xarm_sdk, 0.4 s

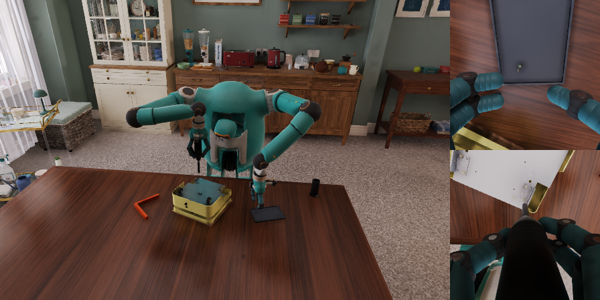R 279 -133 234, -1 -2 -100, 8 -100 2, 21, tips 0 -19 146, 12 22 146, -12 17 146. L 419 163 58, -2 0 -100, 98 21 -2, 41, tips 0 30 130, 12 -28 131, -12 -28 131. Base. Camera 1551 108 922, -89 -8 -46, -9 100 1
right.set_servo_cartesian([279.1, -133.5, 233.8, 178.6, 0.5, 4.7])
right.set_gripper_position(144)
right.move_thumb(0.0, -19.3, 145.6)
right.move_index(11.5, 21.7, 146.2)
right.move_middle(-11.5, 16.7, 146.5)
left.set_servo_cartesian([418.9, 163.0, 57.9, -179.0, 0.0, 101.9])
left.set_gripper_position(279)
left.move_thumb(0.0, 30.3, 130.3)
left.move_index(11.5, -28.2, 131.1)
left.move_middle(-11.5, -28.2, 130.8)
base.move(0.0, 0.0, 0.0)

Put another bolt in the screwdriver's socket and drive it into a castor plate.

right.set_servo_cartesian([279.0, -133.2, 234.9, 178.6, 0.5, 4.7])
right.set_gripper_position(44)
right.move_thumb(0.0, 10.7, 130.5)
right.move_index(11.5, -7.7, 131.4)
right.move_middle(-11.5, -3.3, 137.5)
left.set_servo_cartesian([413.8, 157.3, 47.3, -179.6, 0.0, 127.5])
left.set_gripper_position(111)
left.move_thumb(0.0, 21.6, 129.2)
left.move_index(11.5, -10.2, 130.9)
left.move_middle(-11.5, -10.5, 130.5)
base.move(-0.1, 0.1, 0.0)
